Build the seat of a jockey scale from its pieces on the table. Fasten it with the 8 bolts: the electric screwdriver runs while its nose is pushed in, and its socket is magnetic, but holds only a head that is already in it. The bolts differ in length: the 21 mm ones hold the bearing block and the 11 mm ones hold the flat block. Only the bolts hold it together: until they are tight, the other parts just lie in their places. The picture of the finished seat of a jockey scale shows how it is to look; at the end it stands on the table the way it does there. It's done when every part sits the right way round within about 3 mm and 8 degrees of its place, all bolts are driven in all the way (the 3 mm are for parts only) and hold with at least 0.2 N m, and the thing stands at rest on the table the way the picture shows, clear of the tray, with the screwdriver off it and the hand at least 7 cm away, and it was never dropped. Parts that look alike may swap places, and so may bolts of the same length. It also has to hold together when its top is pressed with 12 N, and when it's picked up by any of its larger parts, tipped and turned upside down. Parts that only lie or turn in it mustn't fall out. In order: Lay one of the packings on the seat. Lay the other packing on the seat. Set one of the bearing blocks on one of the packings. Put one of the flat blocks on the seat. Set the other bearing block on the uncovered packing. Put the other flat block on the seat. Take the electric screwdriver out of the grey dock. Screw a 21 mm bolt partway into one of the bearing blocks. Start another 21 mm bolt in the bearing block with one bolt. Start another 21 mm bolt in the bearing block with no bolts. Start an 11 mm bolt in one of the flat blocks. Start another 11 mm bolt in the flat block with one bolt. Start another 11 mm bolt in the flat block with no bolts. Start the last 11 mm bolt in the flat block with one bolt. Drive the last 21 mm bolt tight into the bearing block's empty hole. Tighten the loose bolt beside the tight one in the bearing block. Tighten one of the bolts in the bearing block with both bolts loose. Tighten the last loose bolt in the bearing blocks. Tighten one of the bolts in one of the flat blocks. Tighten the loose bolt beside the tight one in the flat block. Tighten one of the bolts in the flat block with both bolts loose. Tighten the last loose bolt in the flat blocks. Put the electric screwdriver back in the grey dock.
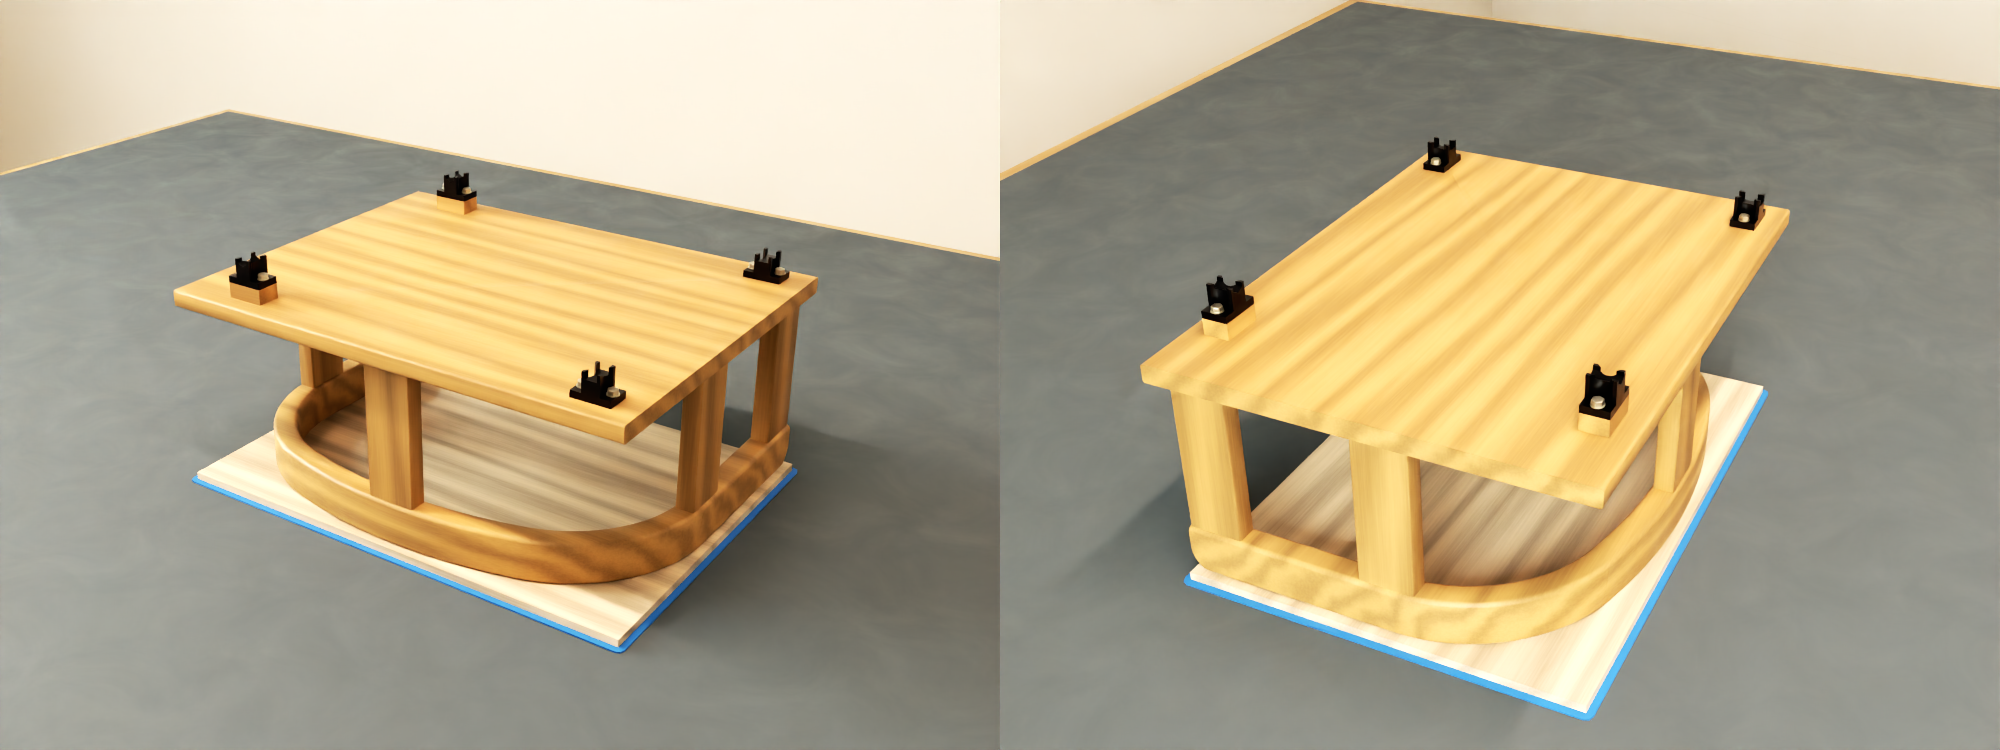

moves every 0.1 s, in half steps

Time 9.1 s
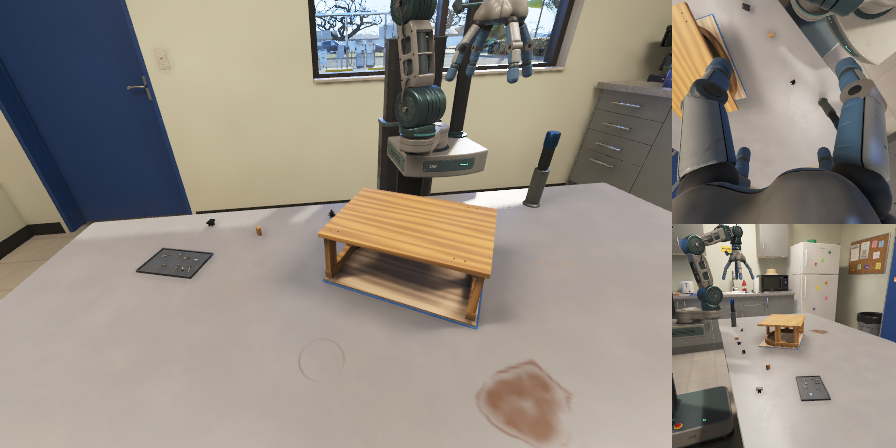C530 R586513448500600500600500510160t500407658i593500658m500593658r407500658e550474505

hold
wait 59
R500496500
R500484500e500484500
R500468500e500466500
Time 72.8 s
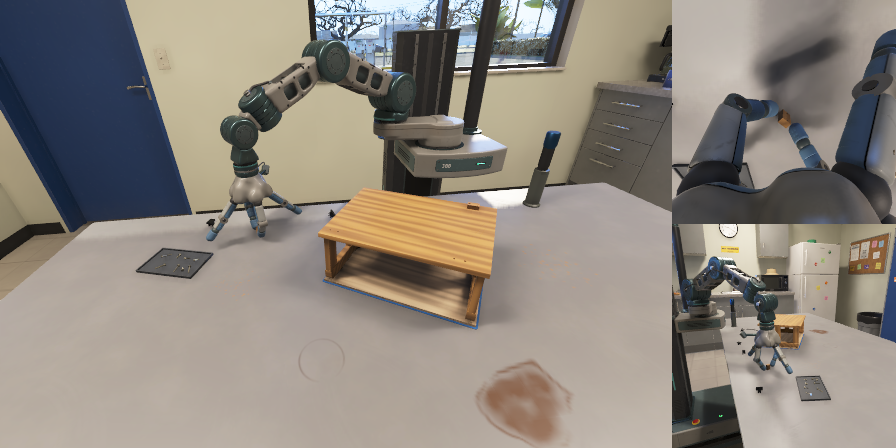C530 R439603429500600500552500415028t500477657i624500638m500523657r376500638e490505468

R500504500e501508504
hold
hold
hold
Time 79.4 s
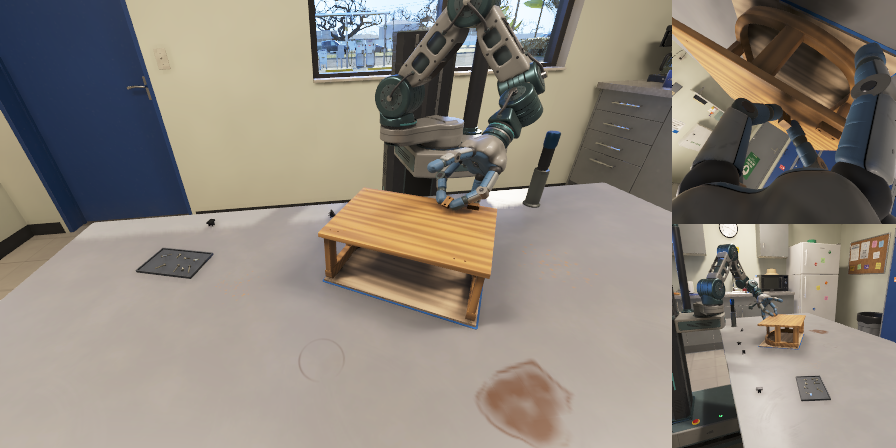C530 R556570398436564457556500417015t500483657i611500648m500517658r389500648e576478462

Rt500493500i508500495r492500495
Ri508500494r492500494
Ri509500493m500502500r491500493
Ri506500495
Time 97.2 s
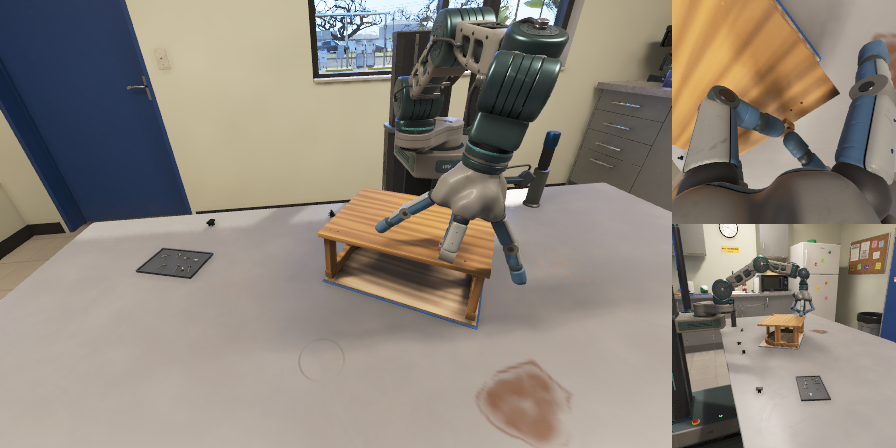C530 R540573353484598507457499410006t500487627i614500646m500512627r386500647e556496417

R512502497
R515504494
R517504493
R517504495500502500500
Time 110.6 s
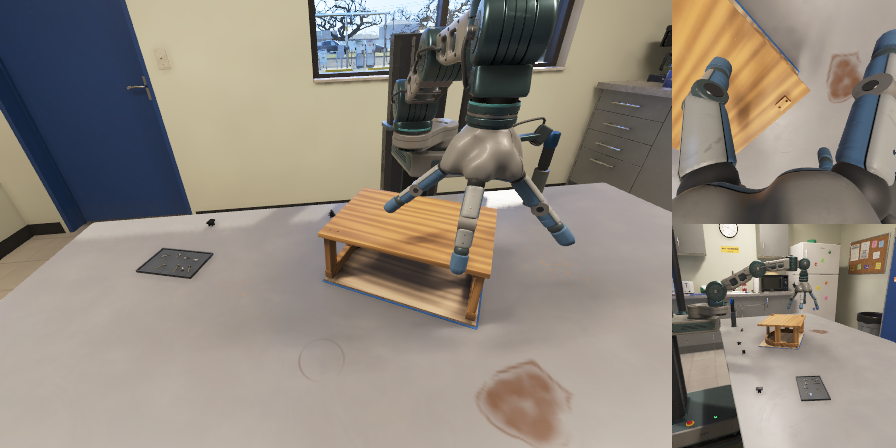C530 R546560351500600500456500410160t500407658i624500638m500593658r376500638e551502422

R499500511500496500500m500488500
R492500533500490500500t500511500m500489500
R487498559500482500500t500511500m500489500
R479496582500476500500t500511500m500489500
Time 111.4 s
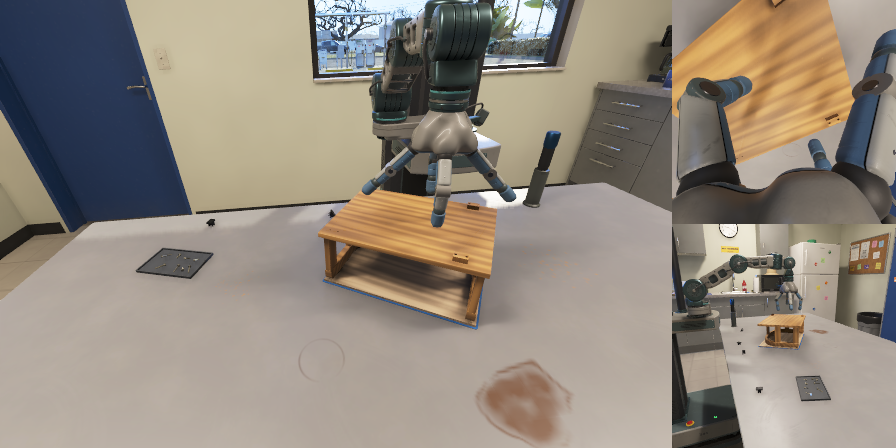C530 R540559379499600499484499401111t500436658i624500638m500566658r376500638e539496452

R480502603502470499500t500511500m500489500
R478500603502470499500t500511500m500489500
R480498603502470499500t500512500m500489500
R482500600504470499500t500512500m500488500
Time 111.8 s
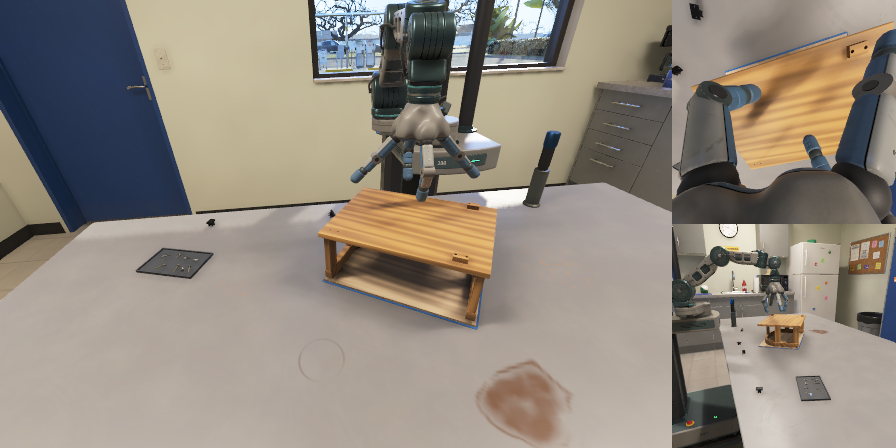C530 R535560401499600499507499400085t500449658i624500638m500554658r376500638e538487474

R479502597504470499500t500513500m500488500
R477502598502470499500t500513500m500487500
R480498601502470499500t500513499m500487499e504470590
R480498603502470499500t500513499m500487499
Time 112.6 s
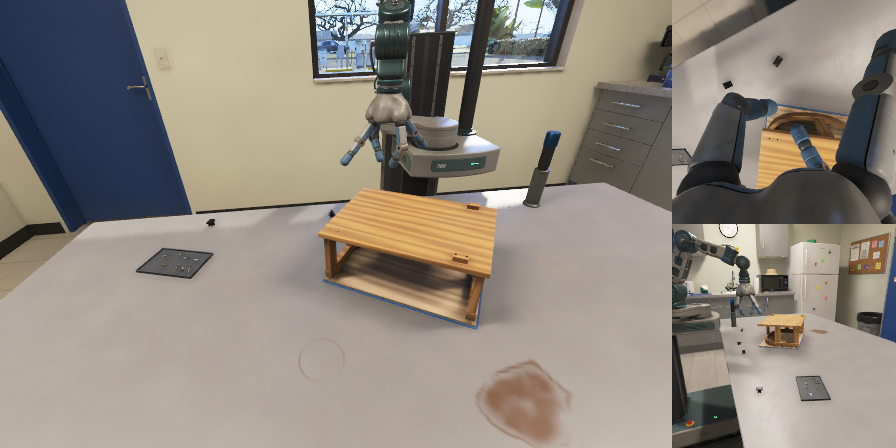C530 R527562444500600499550499413032t500475657i624500638m500526658r376500638e541471511

R491564550502486499500t500505499i499500501m500496498
R495586528502492499500t500508497i496500503m500490496r503500503
R498596521502496501500t500510495i493500506m500485493r507500506
R498596517501496502500t500506497m500489495r507500506
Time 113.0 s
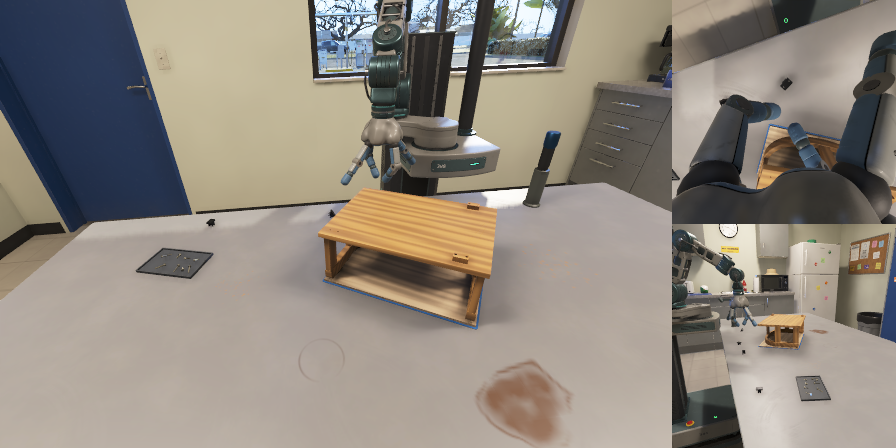C530 R525579452500600500556500417017t500483655i621500641m500519654r378500640e539472509

R498594515500496500500t500494503i503500497m500505503r497500498
R499576511
R499552504498498501500
R500528500
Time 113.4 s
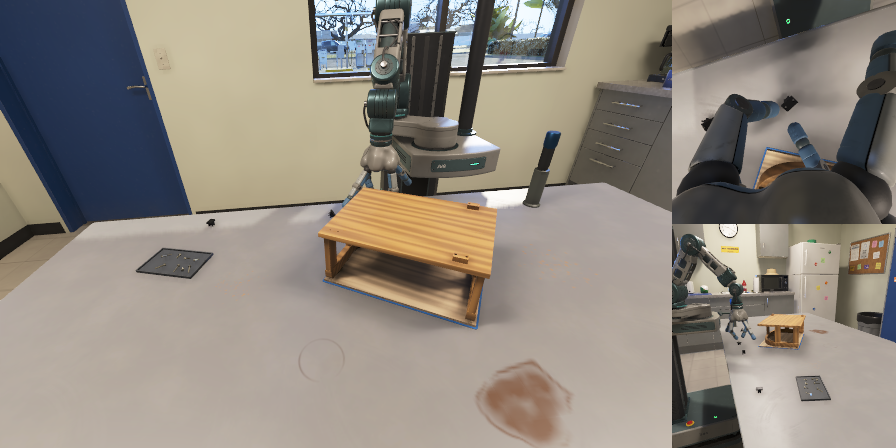C530 R525595454500600500558500419025t500478657i623500639m500522657r377500639e537476501

R499512498t500499500
R499504498
hold
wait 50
R501502502
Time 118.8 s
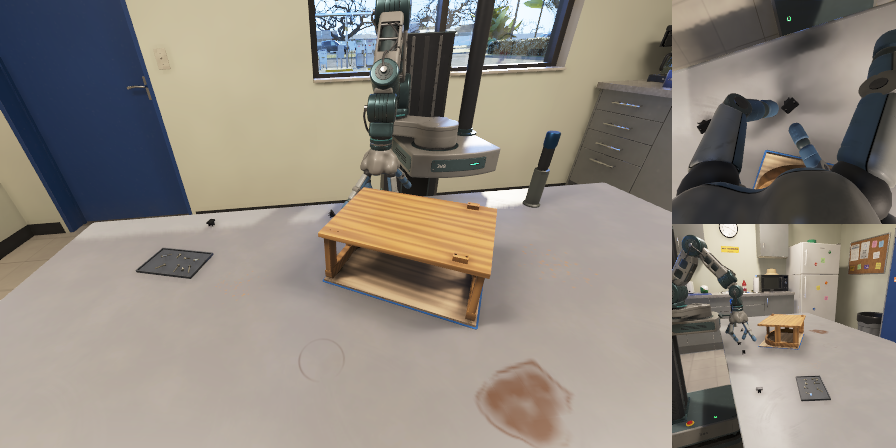C530 R525597454500600500559500419028t500477657i624500638m500523657r376500638e536477500

R502504501
R507506502
R512514507500498500500
R513522509
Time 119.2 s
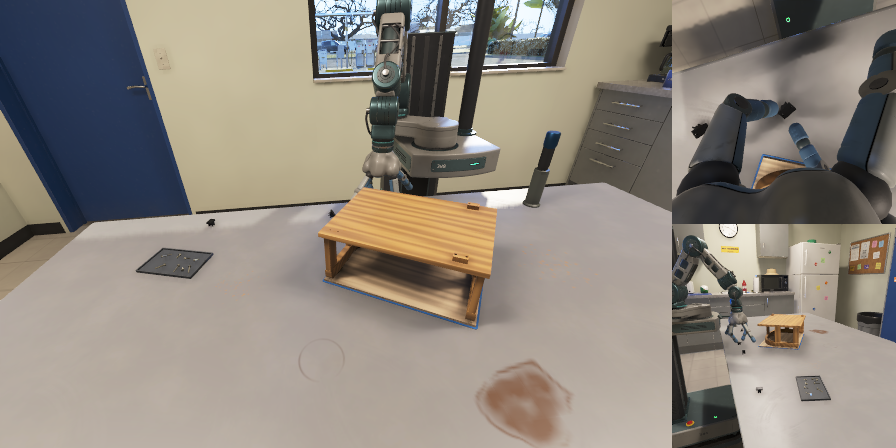C530 R527600455500600500559500419028t500477657i624500638m500523657r376500638e537477499

R508524506
R505522503
R502516499
hold
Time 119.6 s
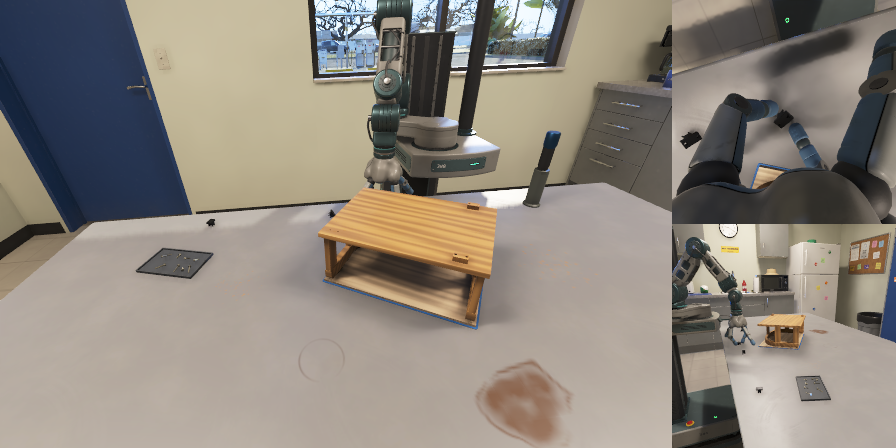C530 R528604456500600500559500419028t500477657i624500638m500523657r376500638e537479496

hold
R500500500t500501500m500499500
Rt500505500m500496500
hold
Rt500505500m500495500
Rt500505500m500495500
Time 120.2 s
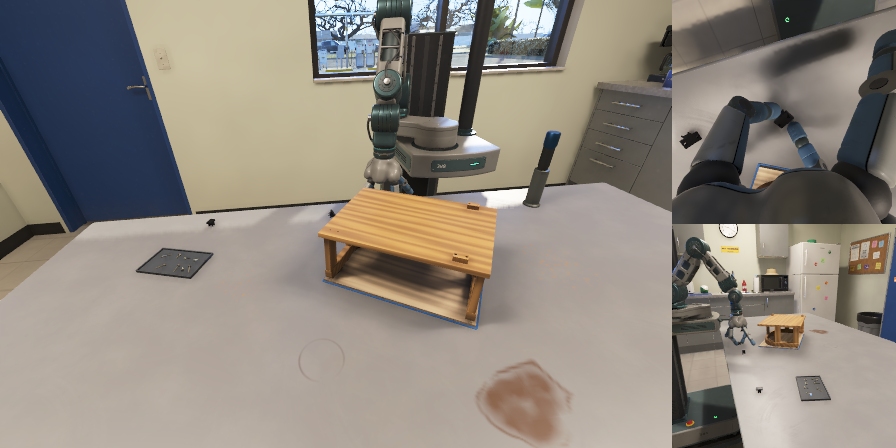C530 R528604456500600500559500419019t500481658i624500638m500520657r376500638e537479496

Rt500505500m500495500
Rt500505500m500495500
Rm500495500
Rt500503498i499500501m500496498r501500501
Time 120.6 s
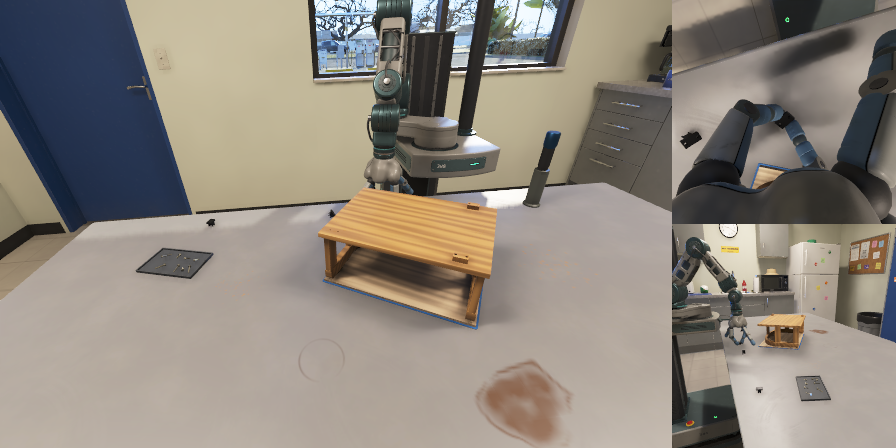C530 R528604456500600500559500419012t500485658i624500638m500516658r376500638e537479496

Ri497500503m500496497r503500503
Ri496500504m500496497r505500504
Ri495500504r505500504
Ri493500505r504500503
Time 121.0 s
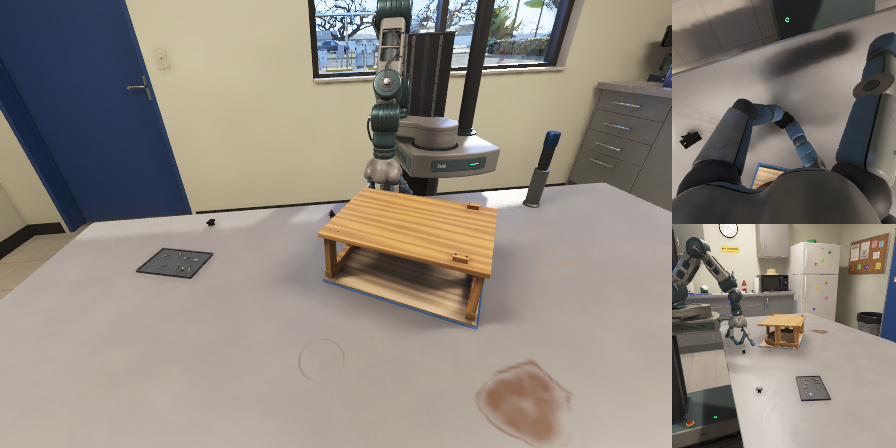C530 R528604456500600500559500419011t500485657i619500642m500516657r381500642e537479496

Ri493500505r506500505
Rr506500505
Rr506500504
Ri498500502r501500501
Ri497500502
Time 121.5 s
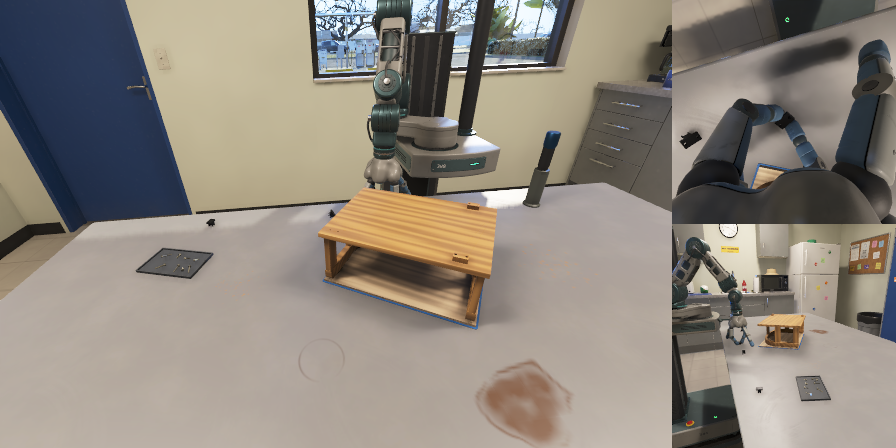C530 R528604456500600500559500419011t500485657i613500646m500516657r387500647e537479496

Ri498500502r501500500
Rr499500499
R500494500
R500486500r501500501
R499464498499500502500
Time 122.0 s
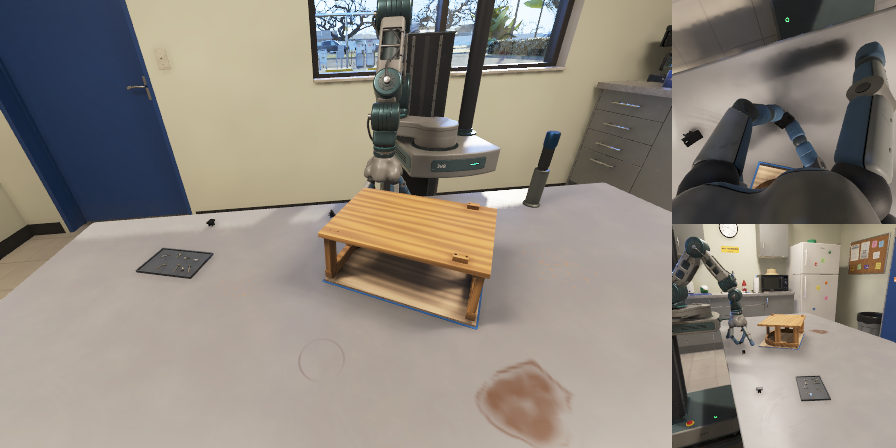C530 R528602456500600500559500419011t500485657i612500648m500516657r386500646e537479497

R500438492497500505500
R499418480494500510500r500500499
R498406469493500512500r499500499
R499402467492500515500r499500499
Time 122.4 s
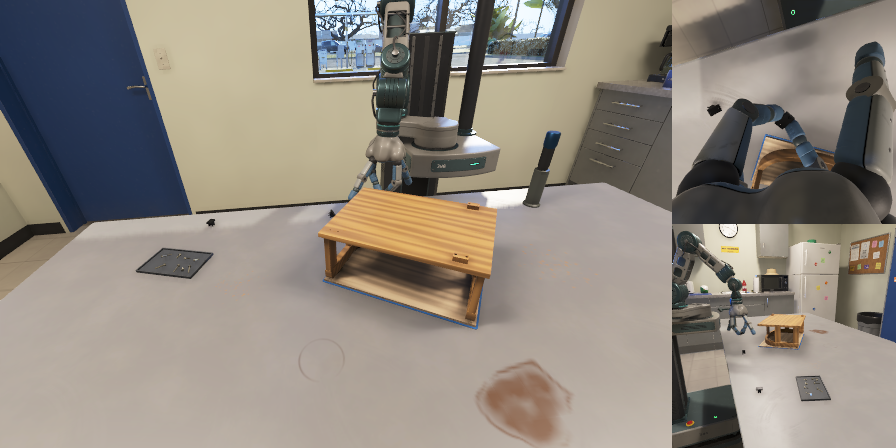C530 R527586452493600496559500419011t500485657i612500648m500516657r388500647e540472507

R503400466490502515500r501500501
R505400465490502515500
R504404462488500518500
R504428453485500523500
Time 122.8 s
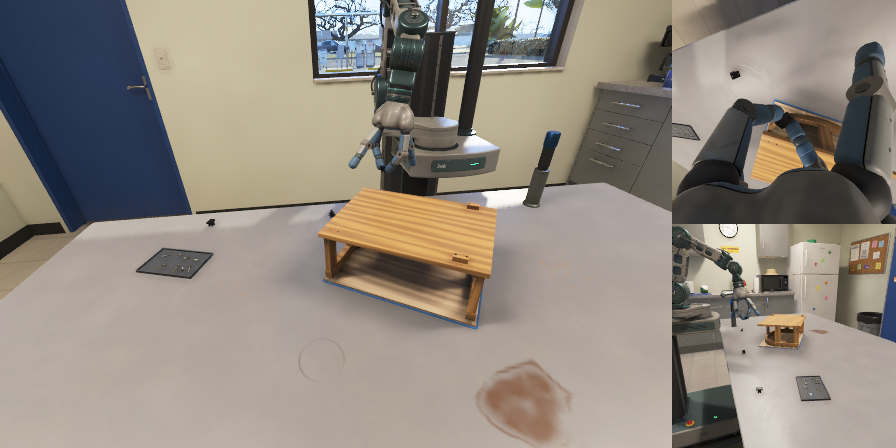C530 R527564444481597487558500419011t500485657i612500648m500516657r388500648e542467516

R506456445483502528500e496494478
R507480434479502531500
R503498429478502533500e506500432
R503512427476502535500m500495498
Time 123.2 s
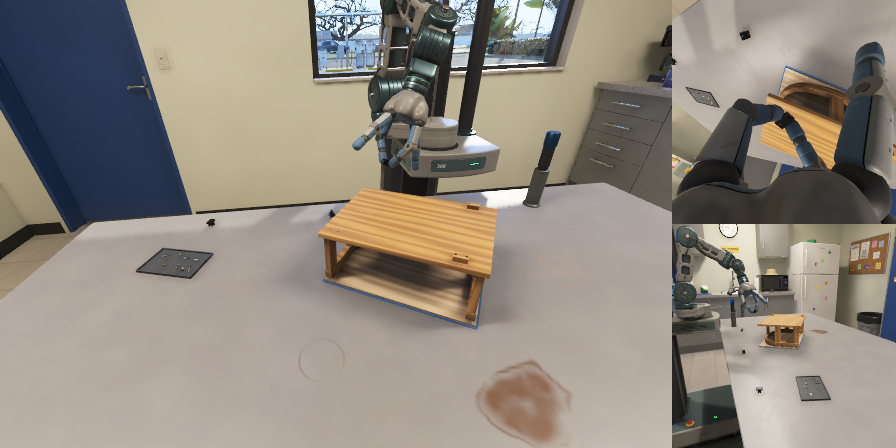C530 R527558431461589474557501418011t500485657i612500648m500516657r389500648e543467508

R502522423475502538500
R503530429475502536500t500502499e553522398
R507538434474500534500
R503542449482500524500
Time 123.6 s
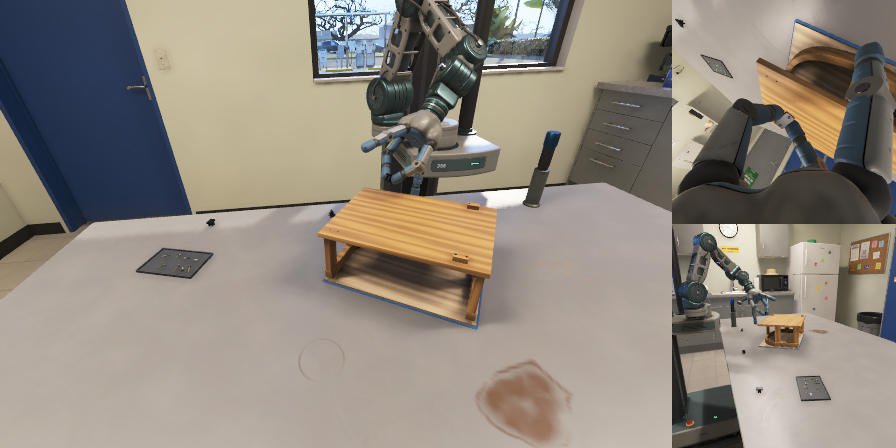C530 R527564415440570461556501417011t500485657i612500648m500515657r389500648e553471487

R503538472489500513500
R501528489
R501520498499498502500
R502512499
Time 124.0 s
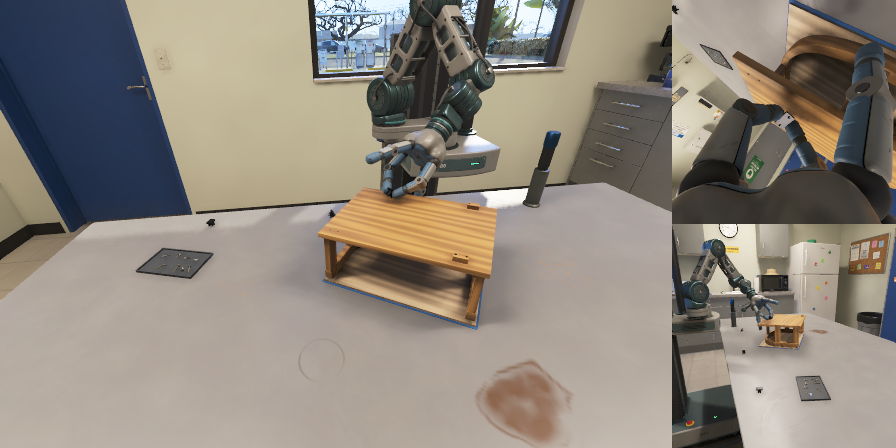C530 R527570411436564458556500417011t500485657i612500648m500515657r389500648e559476479

Rm500497498
Rt500501500m500499500
R500500500t500499500m500501500
Rt500497500m500503500
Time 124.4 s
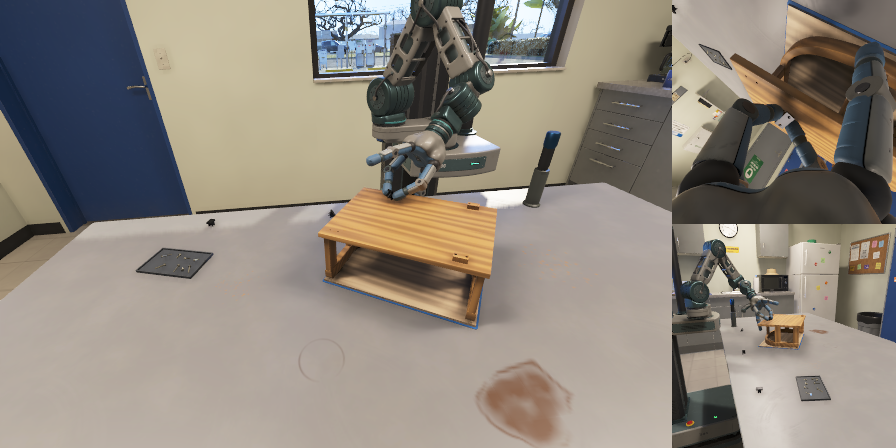C530 R528570411436564457556500417013t500485658i612500648m500516658r389500648e559476479

Rt500495500m500505500
Rt500492500i505500496m500507500r494500496
Rt500494500i509500493r491500493
Ri510500492r490500492
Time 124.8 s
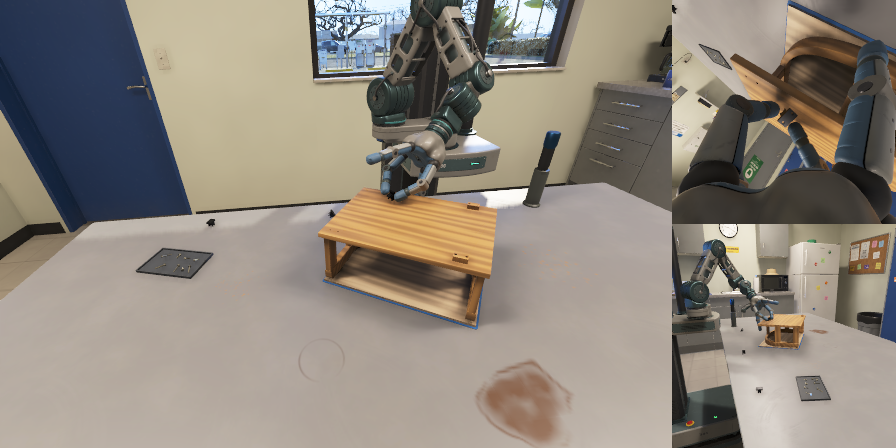C530 R528570411437564457556500417026t500477657i615500645m500522658r384500645e559476479

Ri508500493m500501500r493500494
Rr495500495
Ri503500497
hold
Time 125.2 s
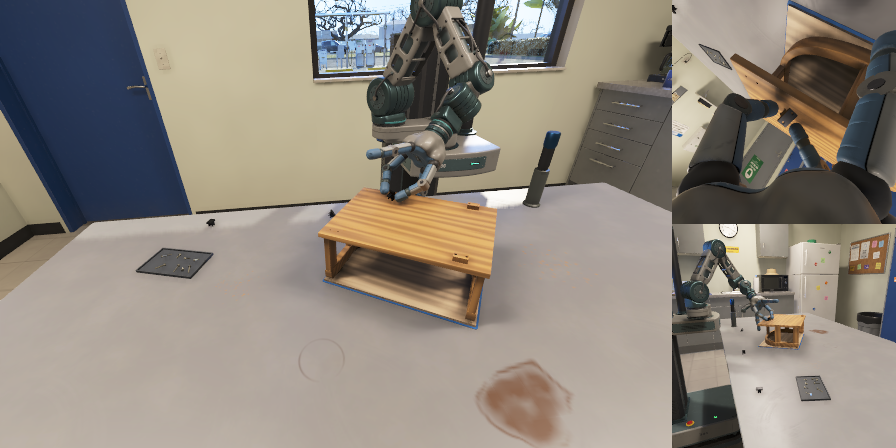C530 R528570411437564457556500417028t500476657i623500639m500523658r377500639e559476479

hold
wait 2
R502496501
R505490503
R508480506
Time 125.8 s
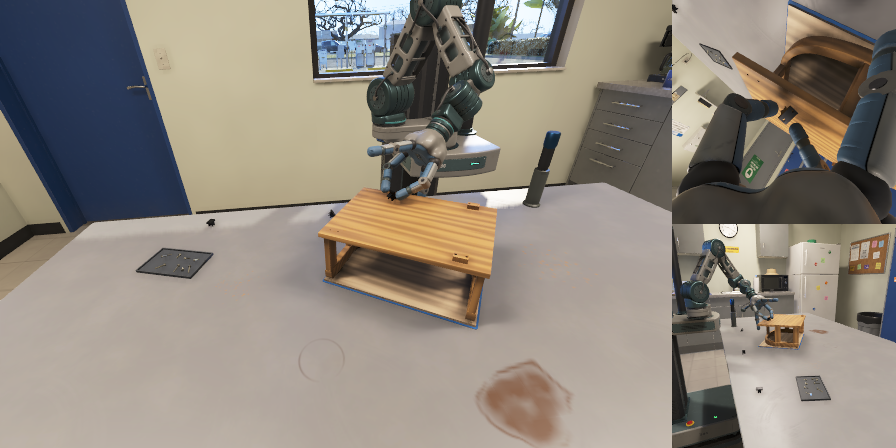C530 R528569412437564457556500417028t500476657i624500638m500523658r377500639e559476479

R508474508505500495500e483480515
R503478503510500485500
R495486497516502477500
R490490494521502469500
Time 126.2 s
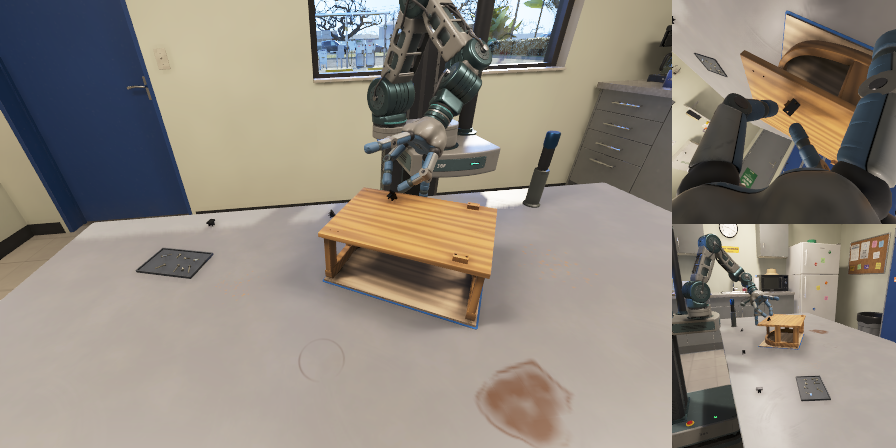C530 R529565412445576464556501417028t500476657i624500638m500523658r376500639e552471484

R492492492522500467500
R490490492522500467500
R490490492522500467500
R489492491522500467500
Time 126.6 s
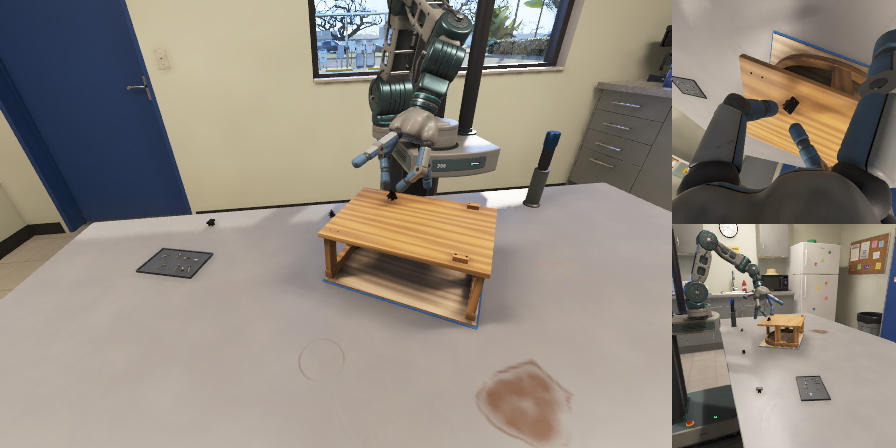C530 R527564411466592478556501417028t500476657i624500638m500523658r376500638e544469486

R489494491522500465500
R487494491522500465500
R488494493522500467500
R490498492521500469500
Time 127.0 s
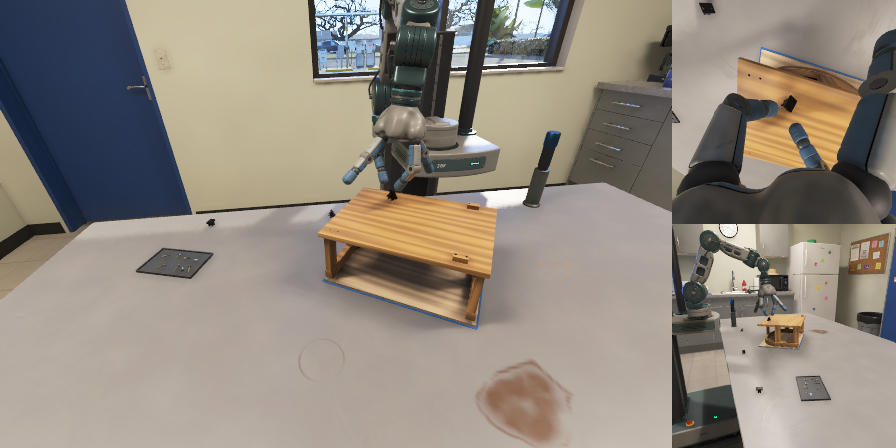C530 R526563410490599494556500417028t500476657i624500638m500523658r376500638e538471481

R490502492516500475500
R493504496510500485500
R498506499
hold
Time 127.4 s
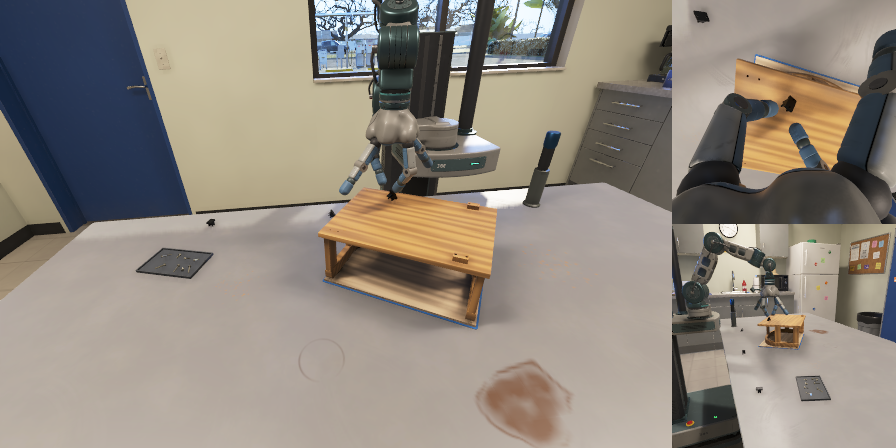C530 R525564409500600500556501417028t500476657i624500638m500523658r376500638e534473476

hold
hold
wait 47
R502504501
R503508503
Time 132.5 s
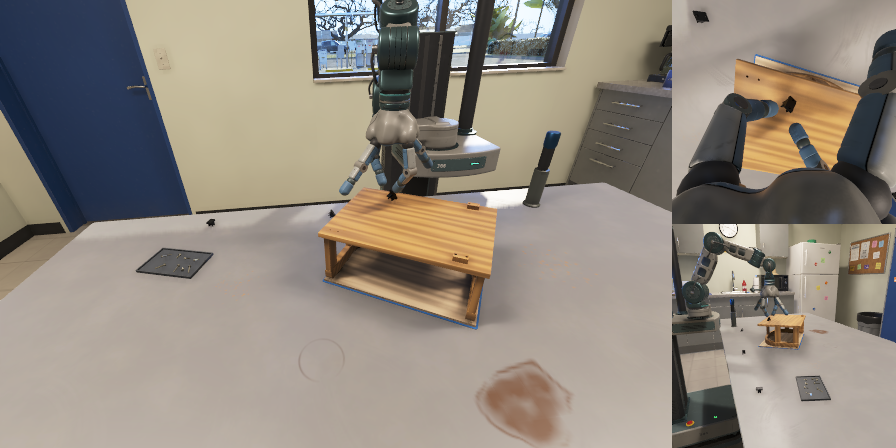C530 R525564409500600500556500417028t500476657i624500638m500523658r376500638e534473476

R506516507
R508524506
R505526505
R502522501
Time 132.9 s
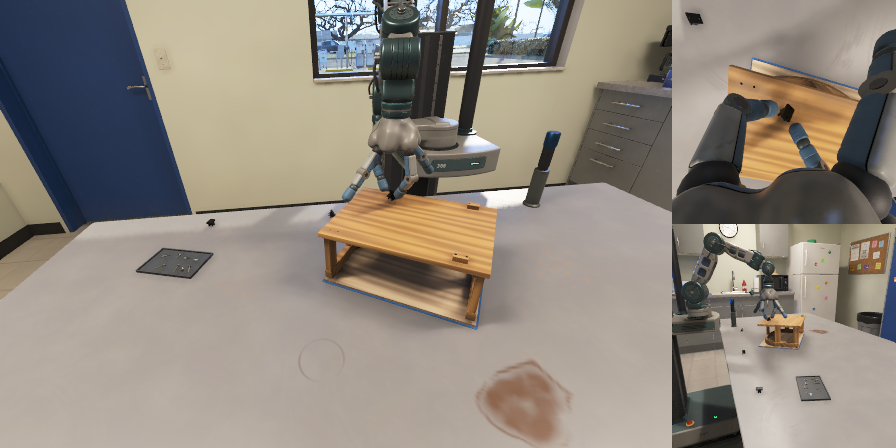C530 R526569410499600500556501417028t500476657i624500638m500523658r376500638e534474475

R501514502
R502508499
R502504499
hold
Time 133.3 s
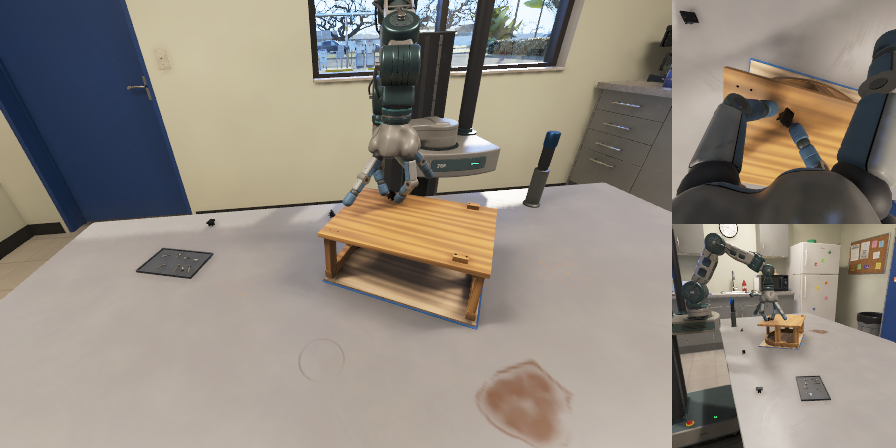C530 R526571410500600500556500417028t500476657i624500638m500523658r376500638e534474475

hold
Rt500505500m500495500
hold
Rt500505500m500495500
Rt500505500m500495500
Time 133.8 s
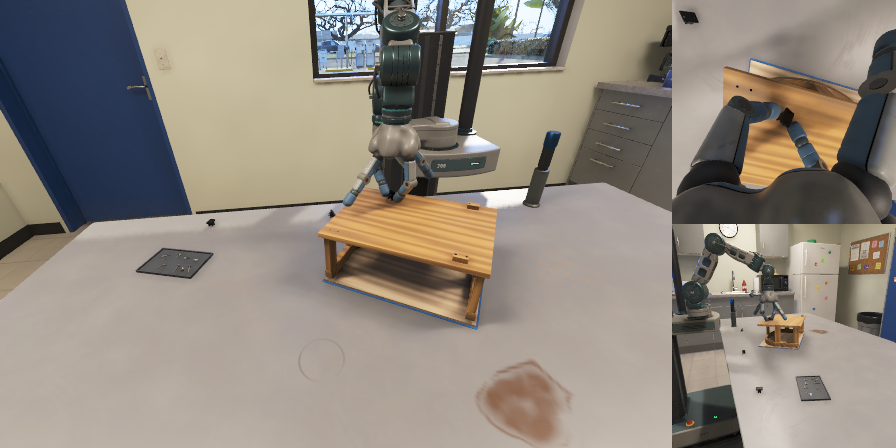C530 R526571410500600500556500417019t500481657i624500638m500519658r376500638e534474475

Rt500505500m500495500
Rt500505500m500495500
Rt500505500m500494500
Rt500503498i499500501m500495497
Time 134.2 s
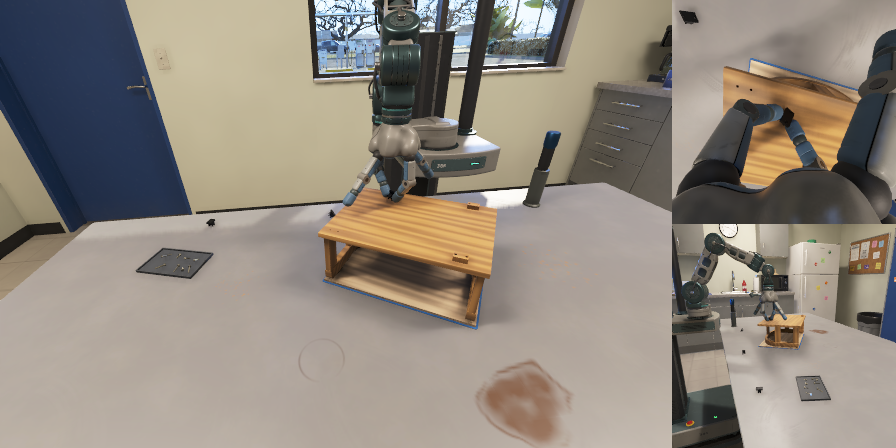C530 R526571410500600500556500417012t500485658i624500638m500516659r376500638e534474475

Ri497500503r503500503
Ri496500504m500495496r504500504
Ri494500505r505500504
Ri493500505r504500503
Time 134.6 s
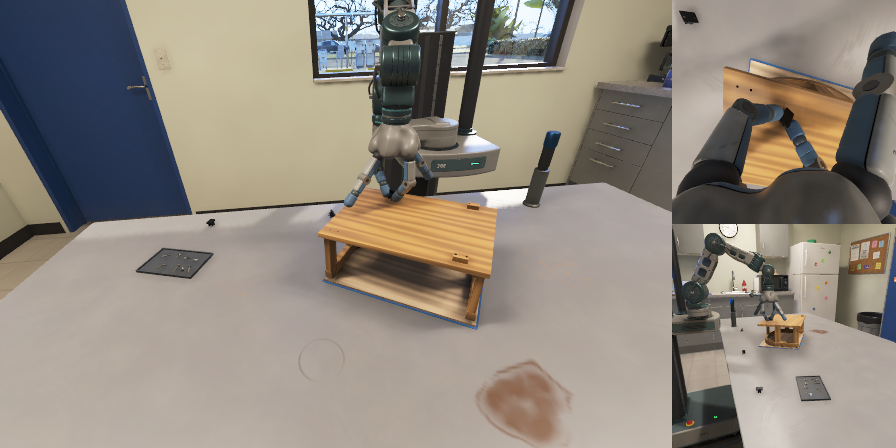C530 R526571410500600500556500417011t500485657i620500641m500515657r380500642e534474475

Ri494500505m500496498r503500502
Ri494500504r505500504
R500498500i496500503r506500505
R500494500
